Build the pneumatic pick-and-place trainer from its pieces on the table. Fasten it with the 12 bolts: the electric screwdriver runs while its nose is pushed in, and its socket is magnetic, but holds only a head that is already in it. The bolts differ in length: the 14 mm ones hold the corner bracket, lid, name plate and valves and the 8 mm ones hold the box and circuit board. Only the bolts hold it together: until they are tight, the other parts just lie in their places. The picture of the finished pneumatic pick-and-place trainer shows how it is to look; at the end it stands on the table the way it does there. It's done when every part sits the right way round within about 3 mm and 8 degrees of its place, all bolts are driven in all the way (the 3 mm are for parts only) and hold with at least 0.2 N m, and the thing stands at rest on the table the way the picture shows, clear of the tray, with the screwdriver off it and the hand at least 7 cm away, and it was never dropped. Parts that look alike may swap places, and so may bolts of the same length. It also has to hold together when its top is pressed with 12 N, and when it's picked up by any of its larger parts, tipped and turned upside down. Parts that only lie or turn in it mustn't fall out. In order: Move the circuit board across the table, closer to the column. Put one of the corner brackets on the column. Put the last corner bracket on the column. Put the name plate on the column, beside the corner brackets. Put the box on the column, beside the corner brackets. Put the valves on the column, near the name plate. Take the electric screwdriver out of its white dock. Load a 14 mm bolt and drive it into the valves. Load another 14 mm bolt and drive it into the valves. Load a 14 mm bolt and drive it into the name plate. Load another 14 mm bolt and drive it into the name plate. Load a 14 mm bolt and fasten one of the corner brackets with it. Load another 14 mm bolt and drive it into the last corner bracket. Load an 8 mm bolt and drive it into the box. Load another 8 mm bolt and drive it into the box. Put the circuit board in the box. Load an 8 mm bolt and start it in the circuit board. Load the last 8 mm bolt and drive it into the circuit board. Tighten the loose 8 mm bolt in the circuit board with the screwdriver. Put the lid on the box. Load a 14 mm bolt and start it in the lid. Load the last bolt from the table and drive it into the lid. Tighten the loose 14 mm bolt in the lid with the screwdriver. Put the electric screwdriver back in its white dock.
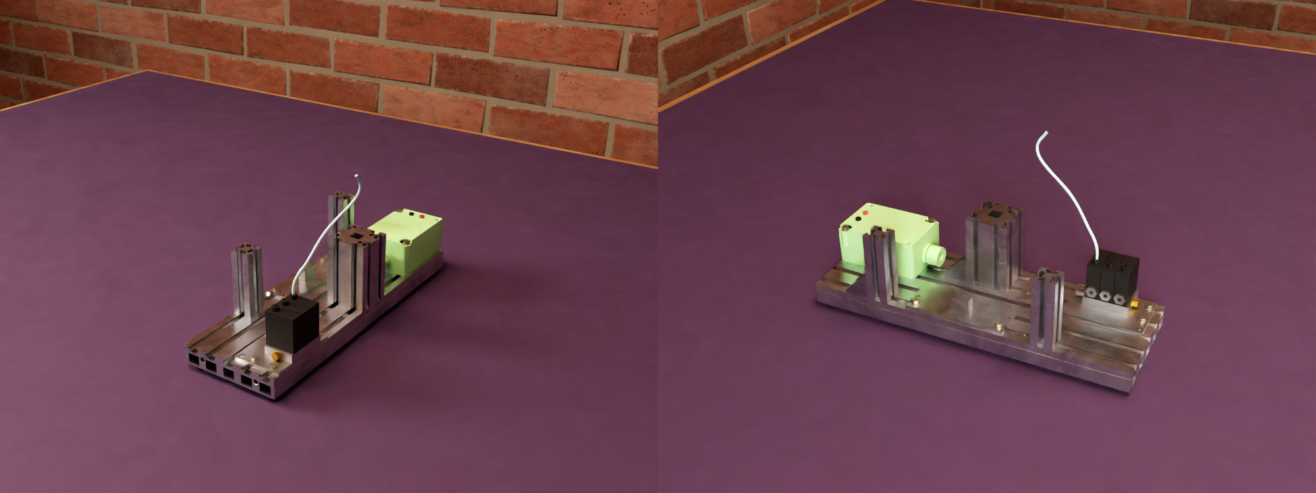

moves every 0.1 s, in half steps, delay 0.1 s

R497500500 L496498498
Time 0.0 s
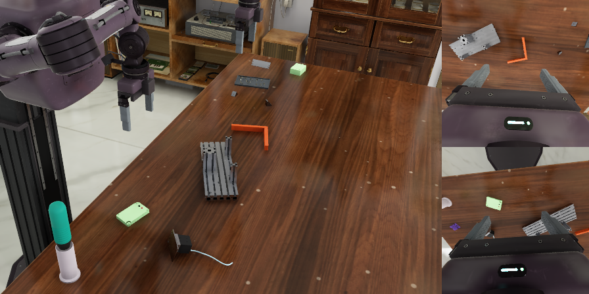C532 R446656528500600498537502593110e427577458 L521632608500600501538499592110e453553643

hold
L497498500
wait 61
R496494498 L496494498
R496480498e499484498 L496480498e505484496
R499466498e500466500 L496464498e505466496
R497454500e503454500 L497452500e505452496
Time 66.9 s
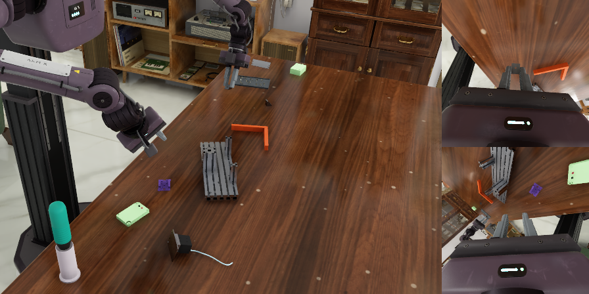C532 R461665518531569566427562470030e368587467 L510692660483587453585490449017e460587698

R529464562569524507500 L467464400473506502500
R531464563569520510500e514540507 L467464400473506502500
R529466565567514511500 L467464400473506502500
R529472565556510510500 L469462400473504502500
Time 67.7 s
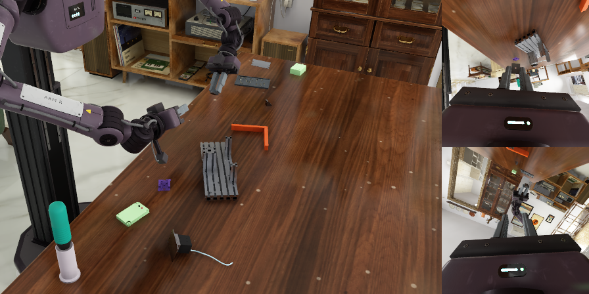C532 R474654543544511589420550533030e373605471 L497676615474560424582472450017e457590701

L474462402473502499500
L471464401472502501500
L469464403472502501500
L469464405472502501500
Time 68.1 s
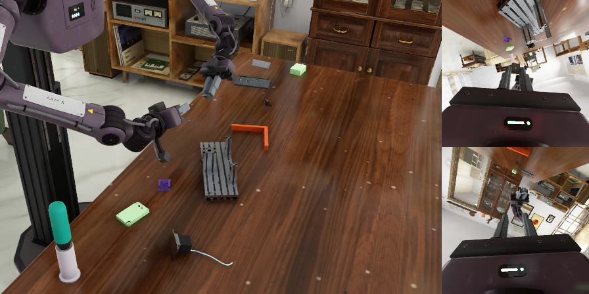C532 R475654545544511589420550533030e374605471 L491668593472543414581462455017e459593698

L470462404473502499500
L469462405473500499500
L470464410474500501500e517534462
L474468420477500501500
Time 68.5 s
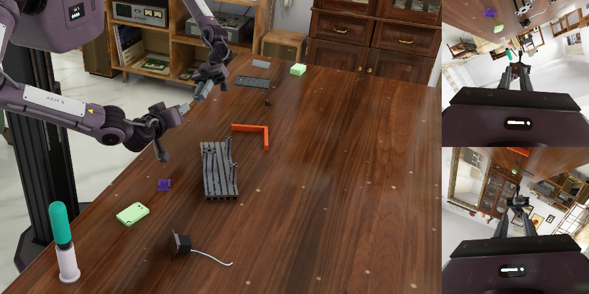C532 R475654545544512589420550533030e374605471 L484660572471524408580454462017e462601692

L478472432480500498500
L484480453486498499500
L489488472492498499500
R498498501 L495494488
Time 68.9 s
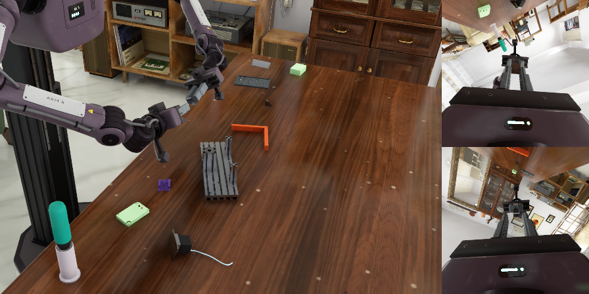C532 R475655544544511589420550533030e374605471 L480655558471512405580449469017e465607685

hold
L498498501
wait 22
R500498503
R503500513
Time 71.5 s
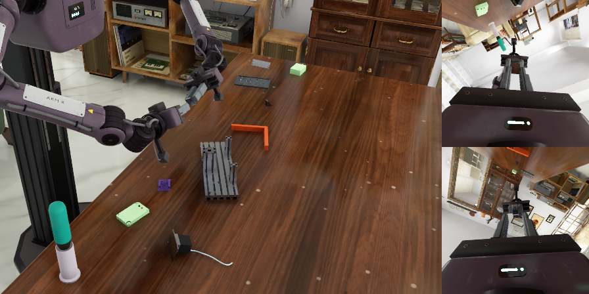C532 R475654544544511589420550533030e374605471 L480654557471512405580449469017e465608685

R511502525
R516504537502500499500
R520504541
R514502535
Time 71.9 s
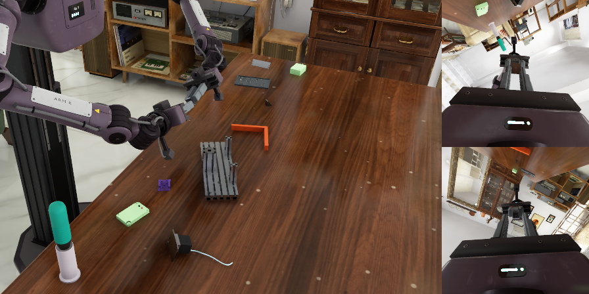C532 R478655550544511589420550533030e377607473 L480654557471512405580449469017e465608684

R508500525
R504500517
R502500514
hold
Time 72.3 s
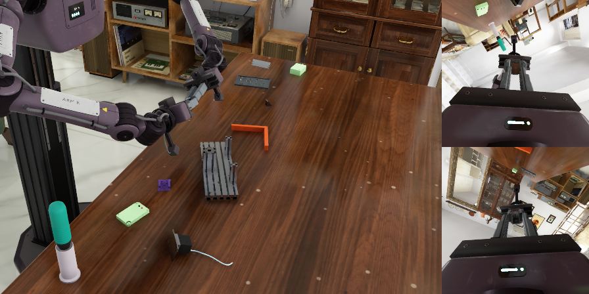C532 R480656556544511589420550533030e381610474 L480654557471512405580449469017e465608685

R500498503
R498498501500500500470
hold
hold
hold
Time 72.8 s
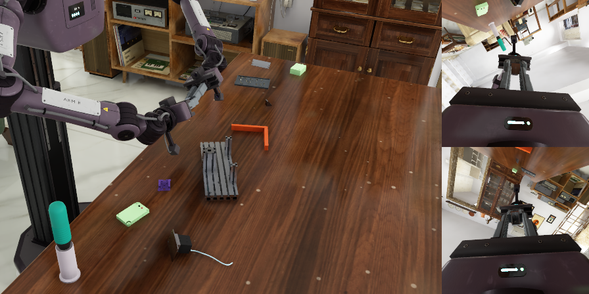C532 R480656556544511589420550533030e381610475 L480654557471512405580449469017e465608685

hold
hold
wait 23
L498498501498500501514
L498498501498500501513
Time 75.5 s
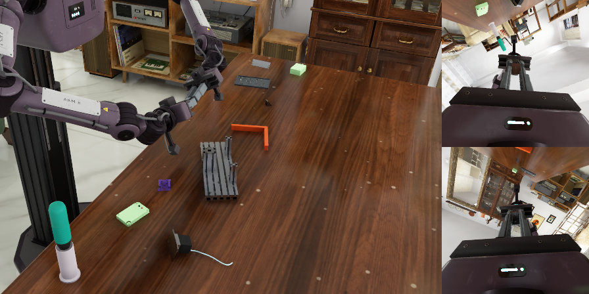C532 R480656556544511589420550533017e381610475 L480654557471511405580449469017e465608685

hold
hold
hold
L496500501
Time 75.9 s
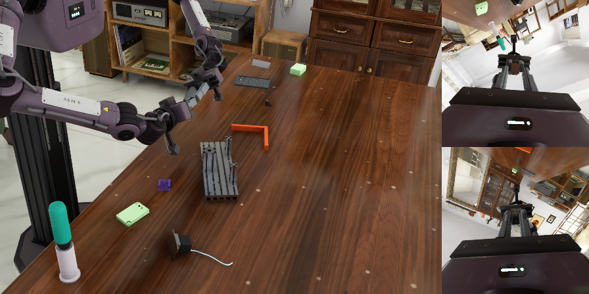C532 R480656556544511589420550533017e381610475 L480654557471511405581449470030e465608684

L497500503
L501498510
L505498522
L514496544502502496500
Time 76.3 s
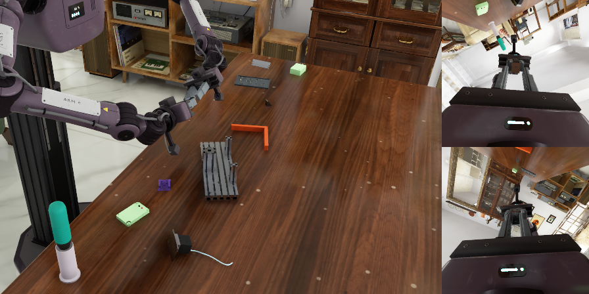C532 R480656556544511589420550533017e381610475 L481654559471511405581449470030e465608685

L522496566506502492500
R498498501 L532506578516504479500
L539520580527508461500
R502504499494498502500 L543528574536512450500e509434511
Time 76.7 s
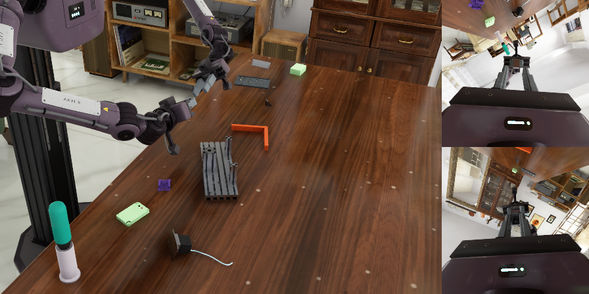C532 R480656556544511589420550533017e381610475 L487656573471523407573443463030e462601692

R506512495485498507500 L543530566539516448500
R518524490472496516500 L543532563541522446500
R527538485458494525500 L543534563544526449500
R531544481446494533500 L545532564543528452500
